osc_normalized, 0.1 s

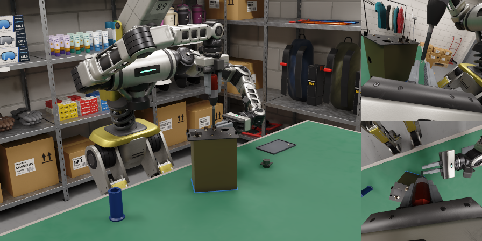R 335 119 1063, 0 0 -100, 9 100 0, 33. L 336 134 917, -8 -100 0, -100 8 0, 13. Base. Camera 1397 -947 1420, -73 62 -30, 66 75 -4

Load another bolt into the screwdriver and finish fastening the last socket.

[0.015, -0.012, 0.027, 0.000, 0.000, 0.000, 0.58, 0.014, 0.040, -0.005, 0.038, 0.001, 0.001, 0.71, 0.000, 0.000, 0.000]
